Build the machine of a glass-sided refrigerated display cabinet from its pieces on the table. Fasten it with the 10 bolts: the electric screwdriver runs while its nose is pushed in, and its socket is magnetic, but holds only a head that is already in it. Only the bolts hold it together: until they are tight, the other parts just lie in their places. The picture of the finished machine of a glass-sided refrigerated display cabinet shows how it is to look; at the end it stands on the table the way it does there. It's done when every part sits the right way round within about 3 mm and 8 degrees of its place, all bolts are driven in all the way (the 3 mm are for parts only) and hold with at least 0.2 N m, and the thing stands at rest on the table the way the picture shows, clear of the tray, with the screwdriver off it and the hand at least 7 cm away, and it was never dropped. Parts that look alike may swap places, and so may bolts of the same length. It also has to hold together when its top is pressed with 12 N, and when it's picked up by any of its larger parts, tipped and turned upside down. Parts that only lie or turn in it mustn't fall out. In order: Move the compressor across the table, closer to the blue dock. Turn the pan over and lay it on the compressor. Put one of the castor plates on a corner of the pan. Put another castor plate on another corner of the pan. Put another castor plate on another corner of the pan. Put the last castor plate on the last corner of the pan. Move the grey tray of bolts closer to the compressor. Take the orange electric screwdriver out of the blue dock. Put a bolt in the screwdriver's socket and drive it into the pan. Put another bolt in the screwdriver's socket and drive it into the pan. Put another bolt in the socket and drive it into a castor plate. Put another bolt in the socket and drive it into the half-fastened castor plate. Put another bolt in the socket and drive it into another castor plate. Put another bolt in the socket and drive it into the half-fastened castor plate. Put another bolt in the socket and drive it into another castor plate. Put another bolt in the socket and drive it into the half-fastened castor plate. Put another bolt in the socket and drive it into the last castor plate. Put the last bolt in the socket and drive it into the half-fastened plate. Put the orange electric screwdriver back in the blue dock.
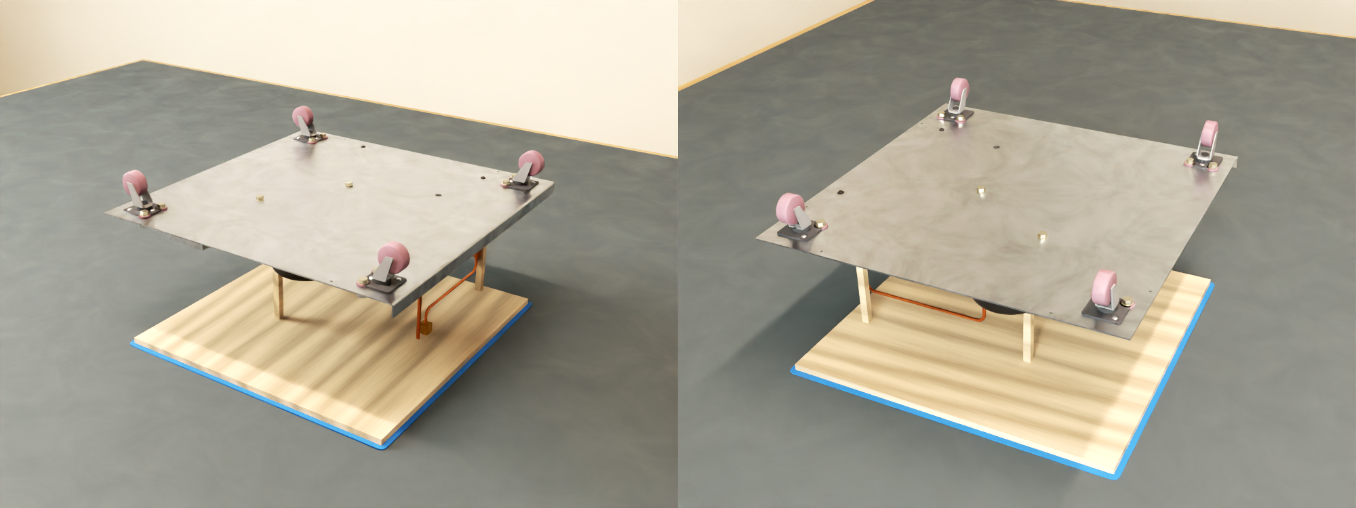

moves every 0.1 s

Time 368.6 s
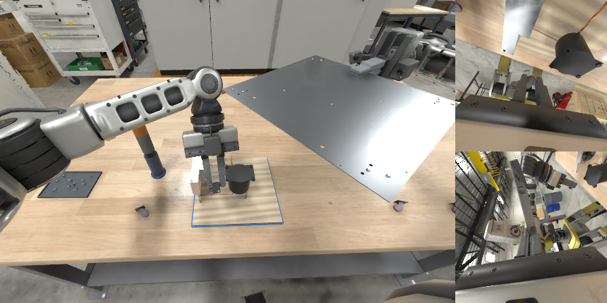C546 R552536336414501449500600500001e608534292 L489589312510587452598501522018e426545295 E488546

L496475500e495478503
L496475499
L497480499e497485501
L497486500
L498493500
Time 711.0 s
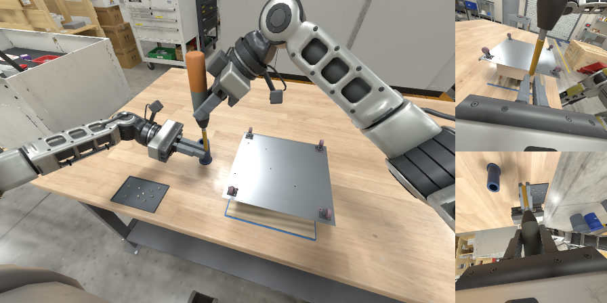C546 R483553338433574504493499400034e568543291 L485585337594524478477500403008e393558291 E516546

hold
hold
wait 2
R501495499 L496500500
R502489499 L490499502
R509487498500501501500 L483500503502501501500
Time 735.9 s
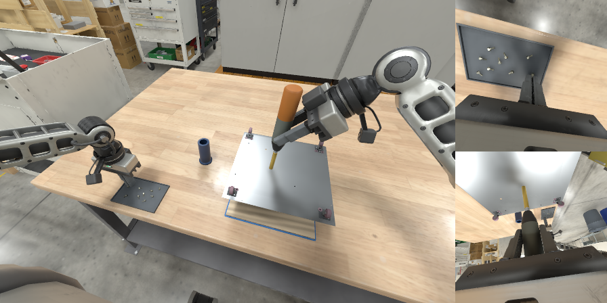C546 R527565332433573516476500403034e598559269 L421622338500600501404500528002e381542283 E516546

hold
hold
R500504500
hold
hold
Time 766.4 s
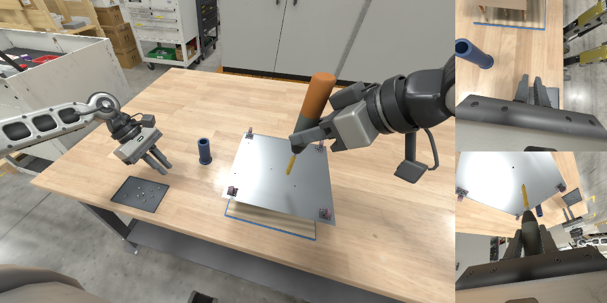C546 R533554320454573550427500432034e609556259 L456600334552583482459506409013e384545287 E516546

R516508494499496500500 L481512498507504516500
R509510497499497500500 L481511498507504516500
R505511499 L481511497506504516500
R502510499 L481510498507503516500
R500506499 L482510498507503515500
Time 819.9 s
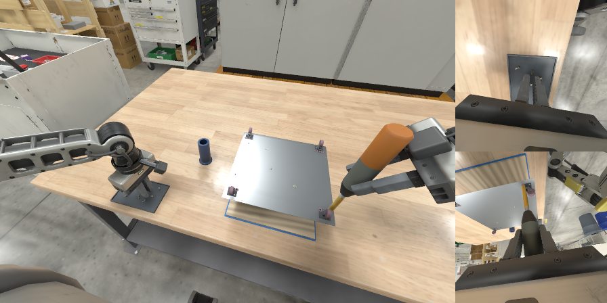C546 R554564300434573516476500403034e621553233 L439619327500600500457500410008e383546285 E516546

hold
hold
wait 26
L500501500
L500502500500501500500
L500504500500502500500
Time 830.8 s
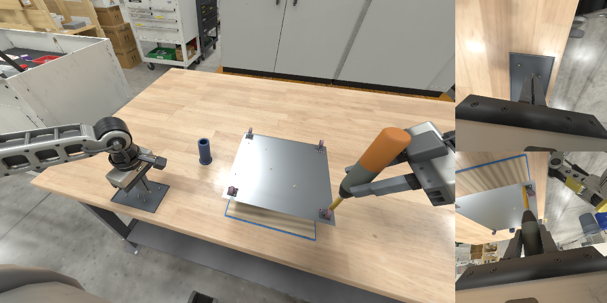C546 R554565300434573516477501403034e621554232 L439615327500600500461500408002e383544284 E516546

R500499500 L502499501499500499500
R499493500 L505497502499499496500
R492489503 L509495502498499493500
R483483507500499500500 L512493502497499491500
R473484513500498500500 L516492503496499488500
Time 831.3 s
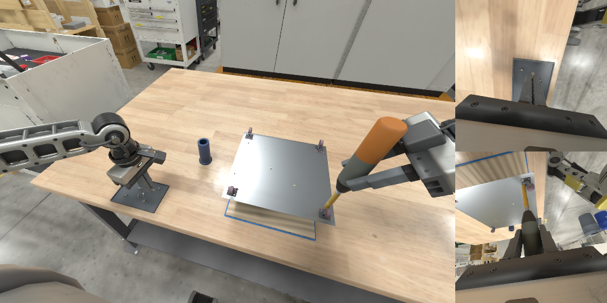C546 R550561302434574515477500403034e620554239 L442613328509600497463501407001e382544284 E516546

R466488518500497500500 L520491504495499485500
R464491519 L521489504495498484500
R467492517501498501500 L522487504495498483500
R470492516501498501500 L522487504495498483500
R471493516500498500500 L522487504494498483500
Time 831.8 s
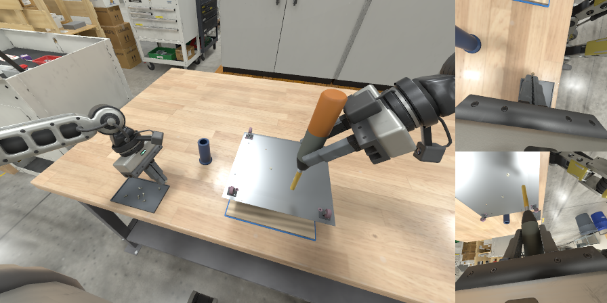C546 R534557310434574513482500402034e609555259 L453607330535593489466502406001e383545285 E516546

R470493516500498500500 L522487505494498483500
R470492515500498501500 L522487505495499483500
R470492515501498501500 L522486505495498482500
R470492515501498500500 L521485504495498483500
R470492515500498500500 L520485504495498483500
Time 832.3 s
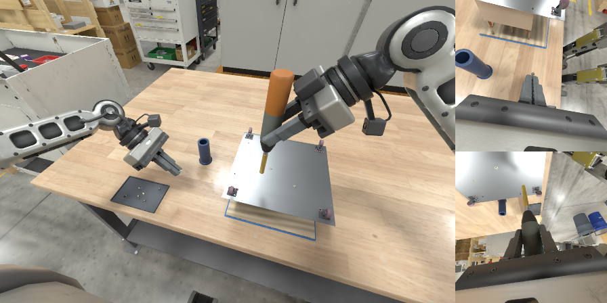C546 R516553320433574509486500401034e597552274 L466599332566573482470503405001e385549286 E516546

R471492515 L520486505494498483500
R471492516501498501500 L521485506494498483500
R471492516501498501500 L520485505495499483500
R471492515500498500500 L519486505495498483500
R471492515500498500500 L519486504495498484500
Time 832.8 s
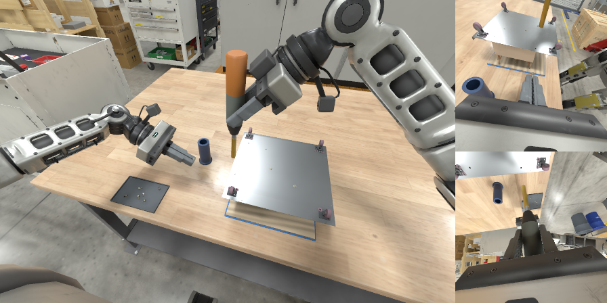C546 R501549328433574507489500401034e582547285 L476592335584549478473502404001e390557288 E516546

R472492514 L517487504496499486500
R474493513501499500500 L514489504496499488500
R478494511501499500500 L511491503497499491500
R482497509500499501500 L507494502498499494500
R487500507500499501500 L504497501499499496500
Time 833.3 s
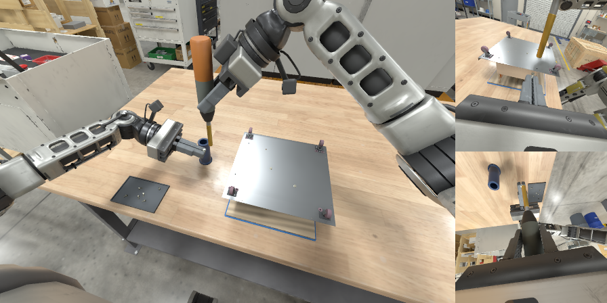C546 R486546335433574505493500400034e569541291 L484585337594526477476500403001e395563289 E516546

R490502506
R493504504
R497506501
R499505500
hold
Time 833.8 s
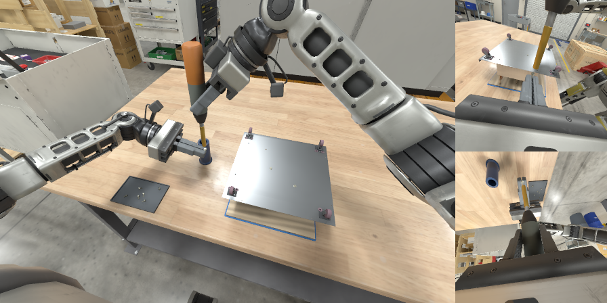C546 R482549337432574505493500400034e566542291 L485585337594524478477500403001e395564289 E516546

hold
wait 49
R501501500500499500500
R501503500
R501505500
R501504500 L500499500
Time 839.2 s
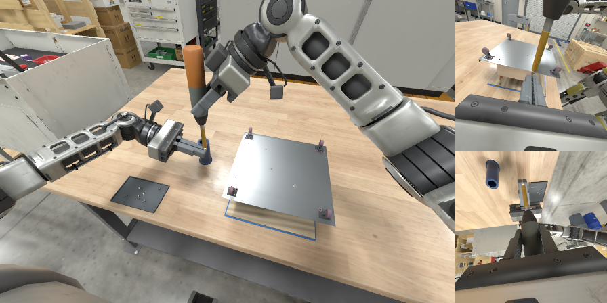C546 R483551337432574504494500400034e566543291 L484585337594524478477500403001e395564289 E516546

R501503500
R500502500
R500502500
R500502500
R501503500
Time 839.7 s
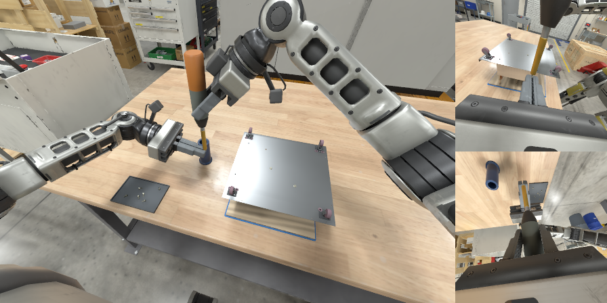C546 R483552338432573504494500400034e567544291 L484585337594525478477500403001e395563289 E516546

R500499500
hold
hold
hold
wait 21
R501500500500503500500
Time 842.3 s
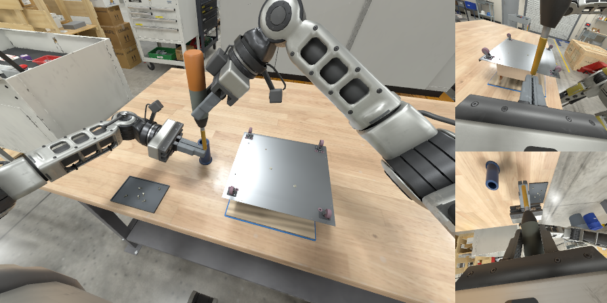C546 R483552338432574504494500400034e567544291 L484585337594525478477500403001e395563289 E516546

R501500500500507500500
R502500500500511500500
R502500501500514499500
R501500501500517499500
R501500501500518499500
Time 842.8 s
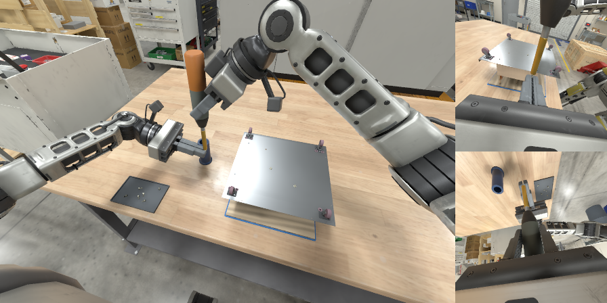C546 R483552338435573519472500404034e570545290 L485585337594525478477500403001e395564289 E516546

R501500500500518500500
R501500500500518499500
R501500500499517499500
R502500501499517500500
R502500500500518500500
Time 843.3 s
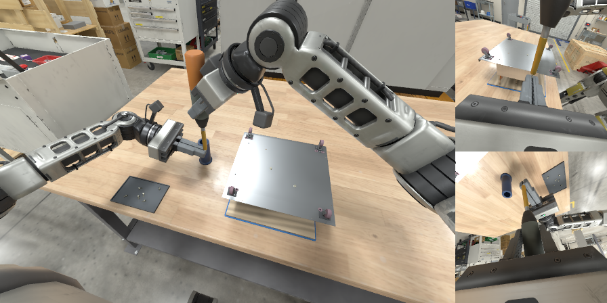C546 R483552338445573540441499419034e571546289 L485585337594525477477500403001e395563289 E516546

R501500500500518499500
R500500500499518499500
R501500500499518499500
R501500500499518499500
R501500500499517500500
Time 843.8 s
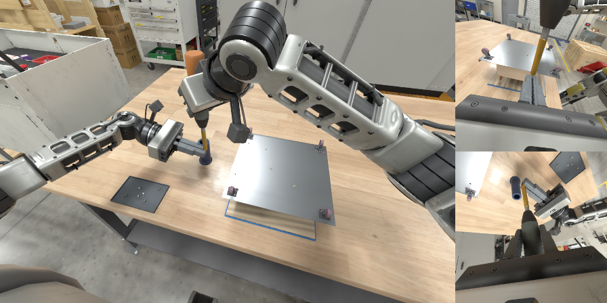C546 R484552339462574556417500444034e567544291 L485585337594525477477501403001e395563289 E516546

R501500500499517500500
R501500500500517500500
R501499499500514499500
R500499499499511499500
R500500500499506500500
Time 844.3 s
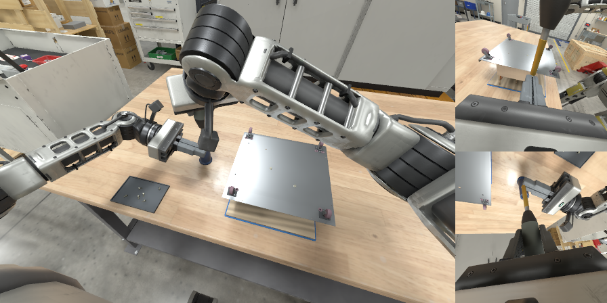C546 R484553339479574564405500470034e560542292 L485585337594524477477500403001e395563289 E516546

R500500499499502500500
hold
R500500499
hold
hold
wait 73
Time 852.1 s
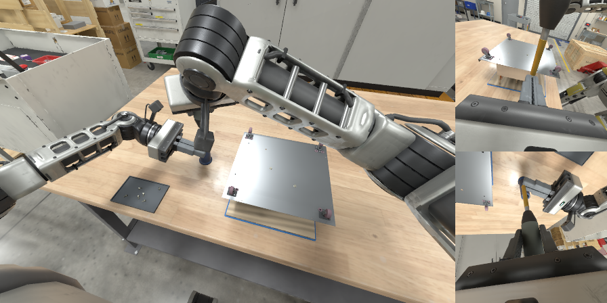C546 R484553339480574565404499471034e559542292 L485585337594525477477500403001e395563289 E516546

L500500500500500500515
L500500500500500500507
hold
hold
L500500500500500500506
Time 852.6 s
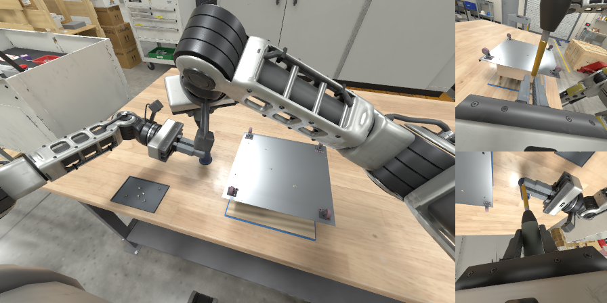C546 R484553339481574564404499471034e559542292 L485585337594525477477501403007e395563289 E516546

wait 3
L500500499
hold
L499500500
R501493499 L494500501
R503488498501499500500 L488500502500499501500
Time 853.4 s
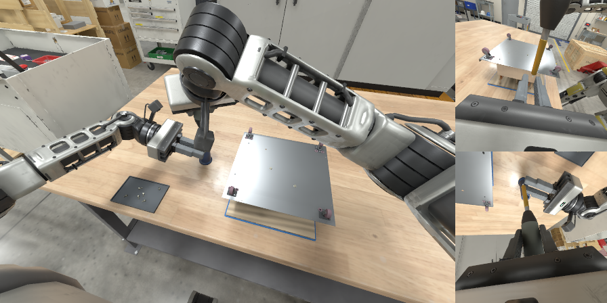C546 R484552339481574564404499472034e559542292 L483585338594525477477501403013e395563289 E516546

R510487494501496500500e513494500 L481501502500498504500
R520490489500493500500 L475504502499497507500
R530495484500489500500 L475508499499496512500
R536501480500486500500 L477511496499495515500
R539504478500485500500 L477512495499494517500
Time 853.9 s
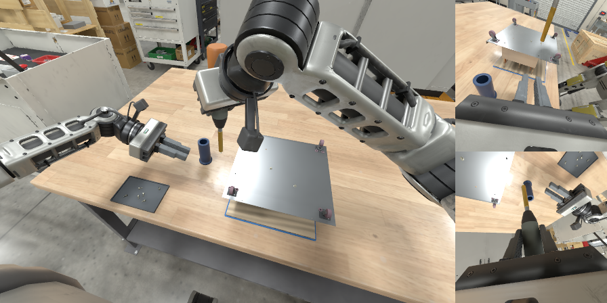C546 R497548332470574561410500456034e575544289 L471588338590540483484496401013e387555285 E516546

R540505477500485500500 L477513495499493517500
R541505477500484500500 L476513495498493517500
R541504477500484500500 L476513494498493517500
R541504477500484500500 L475513494499494518500
R541505477500484499500 L475513495499494518500
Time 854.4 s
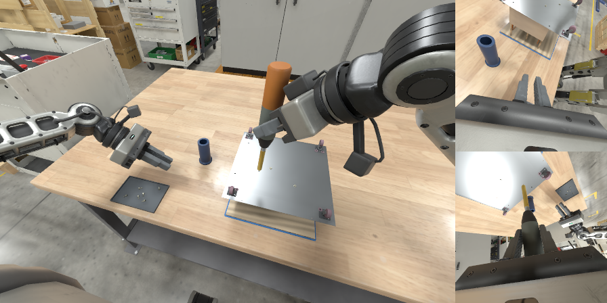C546 R519551320454573550427500432034e600551272 L458595335574567493499490400013e380541279 E516546

R541505477499485499500 L475513495499493517500
R541504477499485500500 L475513494499493517500
R540504477500484500500 L474512494498494517500
R538504477500485500500 L475512495498494517500
R533504481500488500500 L475512495499493518500
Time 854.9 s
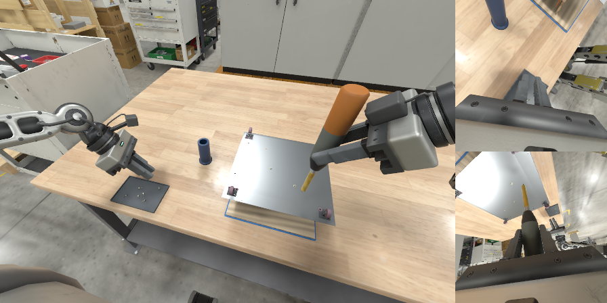C546 R540554307442574534449500414034e617552248 L444602332549587498515490402013e377533277 E516546

R527505484500490500500 L474511494499493518500
R519508489500492500500 L474511494499493517500
R512511494 L474511494498494517500
R506512497499498500500 L474511494498494517500
R503511498 L476510494499494516500
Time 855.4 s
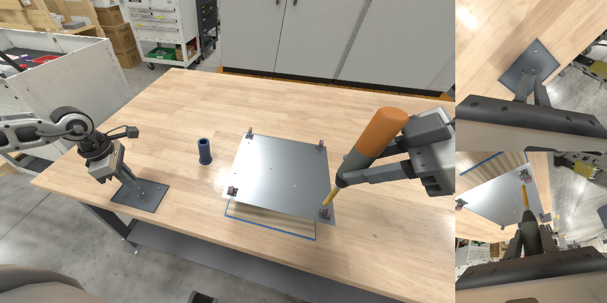C546 R550559302439574527460500408034e621552236 L430608329518598501530495405013e376531276 E516546

R501507500 L480510494499495513500
L484510495499496511500
L489512497500497507500
L494514498500499504503
L497515499
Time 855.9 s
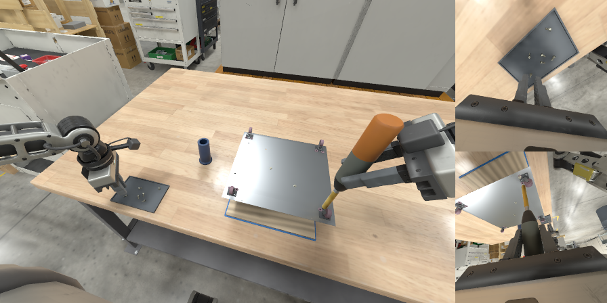C546 R550561302439574527460500408034e621553235 L422615327501600500537500407013e377534276 E516546

L499513499500500501500
L500508500
L500502500500500500495
hold
hold
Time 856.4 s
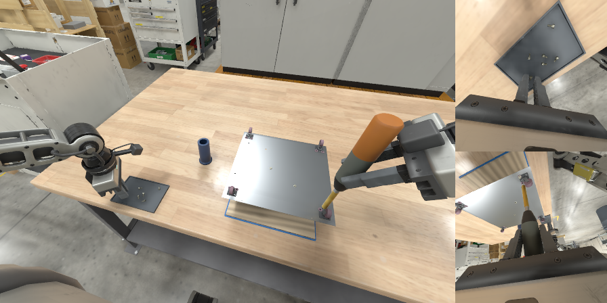C546 R550561302439574527460500408034e621553235 L422619326500600500537500407011e377536277 E516546

hold
hold
hold
hold
hold
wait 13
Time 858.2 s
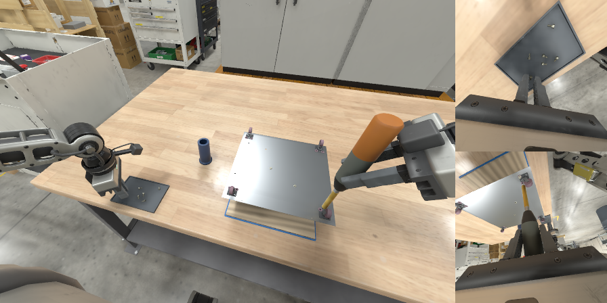C546 R550561302439574527460500408034e621553235 L422618326500600500537500407011e377536277 E516546

hold
hold
hold
hold
hold
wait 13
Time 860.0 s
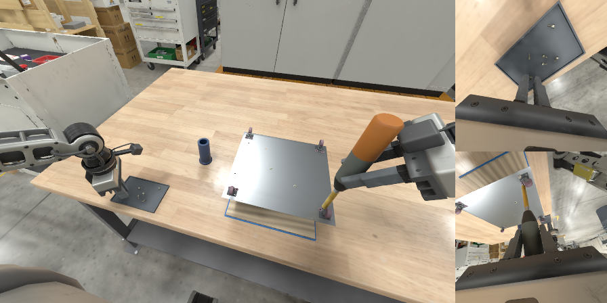C546 R550561302439574527460500408034e621553235 L422618326500600500537500407011e377536277 E516546

hold
hold
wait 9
R500499500500500501500
R500501500
R500503500501500501500
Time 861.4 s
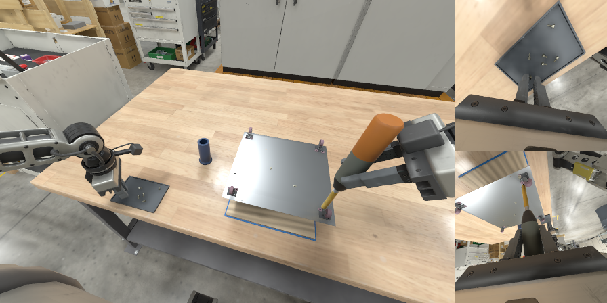C546 R550561302438574527460500408034e621553234 L422618326500600500537500407011e377536277 E516546

R500504500
R500503500
R500502500
R500502500
R500503499
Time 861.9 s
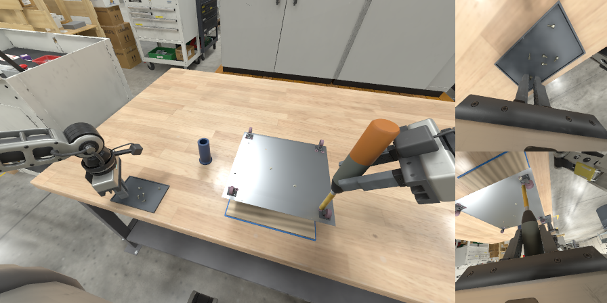C546 R550563302438573527460500408034e621554233 L422618326500600500537500407011e377536277 E516546

R500503499
hold
R500499500
hold
hold
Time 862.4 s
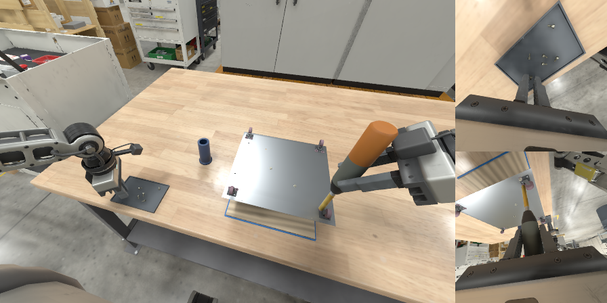C546 R550564302438573527460500408034e621554233 L422618326500600500537500407011e377536277 E516546

hold
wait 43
L500502500500499500500
L501504500500498500500
L501505500
L500504500500499500500
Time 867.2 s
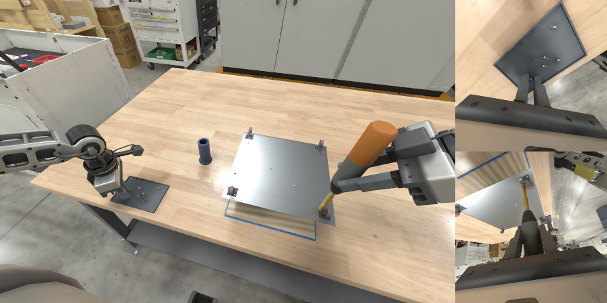C546 R550564302438573527460500408034e621554233 L422620327500600500538500408011e378537277 E516546

L500504500
L501504500
L501504500
L500504500
L500504500
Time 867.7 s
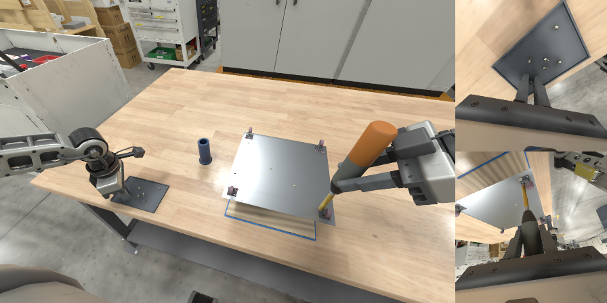C546 R550564302438573527460500408034e621554233 L422622327500600500539500408011e378538277 E516546

L500500500
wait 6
L500500500500500500497
hold
L499499500500500500497
hold
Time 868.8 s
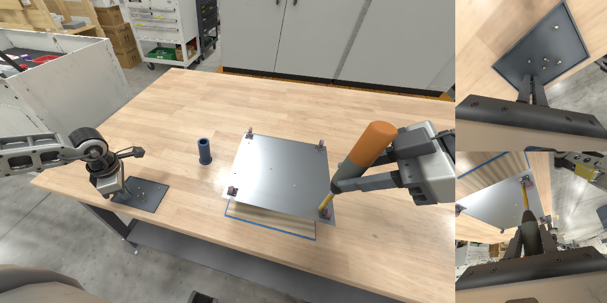C546 R550564302438573527460500408034e621554233 L422622327500600500539500408006e378538277 E516546

hold
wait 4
L501500501
L501500504
L501500506
L502500505500500500505
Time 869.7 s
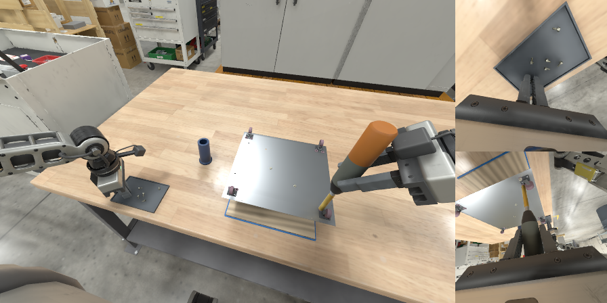C546 R550564302438573527460500408034e621554233 L422622328500600500539500408006e378539278 E516546

L502500503
hold
hold
L499500500
L497500499
L494500497
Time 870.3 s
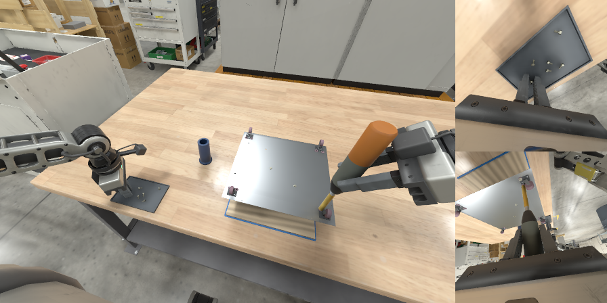C546 R550564302438573527460500408034e621554233 L423622329500600500539500408011e379540278 E516546

L492500496
L492500496
L495500498
hold
hold
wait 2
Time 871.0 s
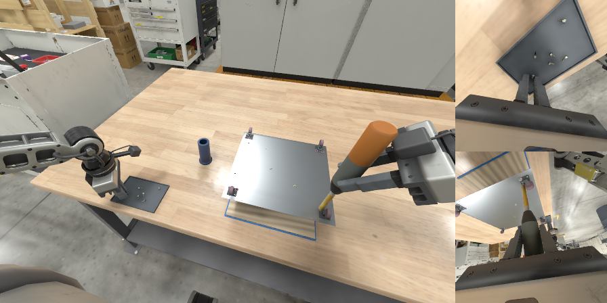C546 R550564302438573527460500408034e621554233 L419622327500600500539500408011e377537277 E516546

hold
hold
L500501499
L500502499
L500502500
L500500500
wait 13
L500500500500500500503
R500500500 L499500499
R500501500 L499500498500500500495
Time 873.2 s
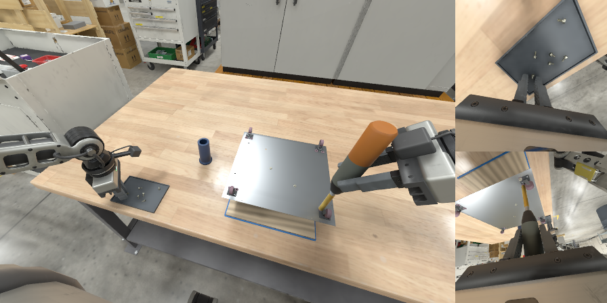C546 R550564302438573527460500408034e621554233 L419622327500600500539500408014e377537277 E516546

R501502500 L499500499
R501503500
R501504500 L500500500500500500497
R501504500
R500504500 L500500500500500500497
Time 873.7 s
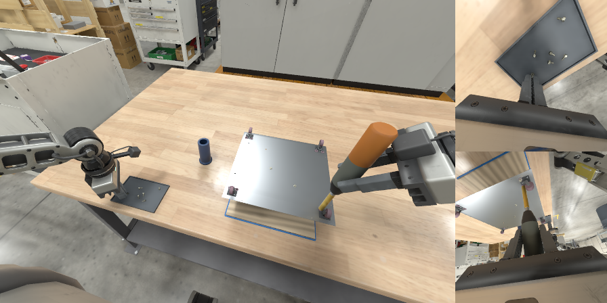C546 R550564302437573527460500408034e621554232 L419622327500600500539500408002e377537277 E516546

R500504500
hold
L500500500500500500505
hold
hold
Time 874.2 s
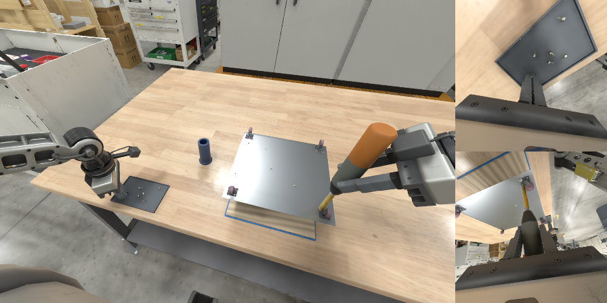C546 R550564302437573527460500408034e621554232 L419622327500600500539500408002e377536277 E516546

R500504500
hold
hold
hold
L500497501
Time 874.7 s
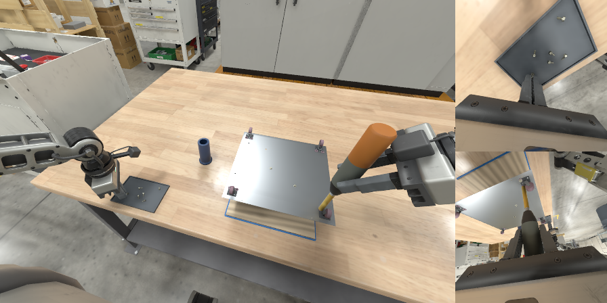C546 R550565302437573527460500408034e621554232 L419622327500600500539500408002e377536277 E516546

L500493501
R500504500 L500489500
L500487500
L500488500
L500491500
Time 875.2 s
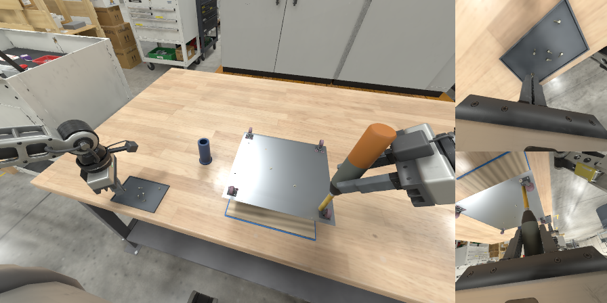C546 R550565302437573527460500408034e621554232 L419616327500600500539500408002e377533276 E516546

L500494500
R501504500
hold
hold
hold
